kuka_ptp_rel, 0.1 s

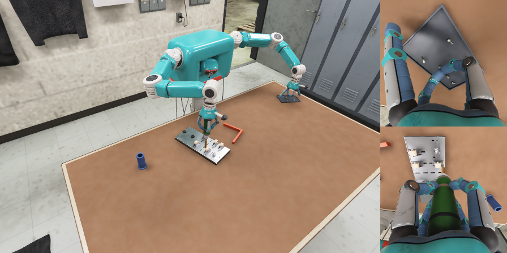R joints 67 68 -50 89 -93 101 -20, 499 -387 211, -1 -4 -100, -58 -81 4, 28, tips 0 -22 122, 22 0 122, 0 20 123, -19 0 122. L joints 57 76 -76 81 -88 65 -12, 463 505 23, 0 0 -100, 89 -46 0, 0, tips 0 5 111, 85 0 117, 0 -6 111, -80 0 120. Torso joints 413. Base. Camera 1071 -954 895, -60 48 -65, 63 78 0

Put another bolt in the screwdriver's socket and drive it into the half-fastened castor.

R: GRIP(12.8)
L: PTP_REL {A1 0.12, A2 0.07, A3 0.08, A4 -0.12, A5 0.12, A6 0.20, A7 -0.18}
L: SET_index({index_x 1.9, index_y 0.0, index_z -0.8})
L: SET_ring({ring_x 3.1, ring_y 0.0, ring_z 0.9})
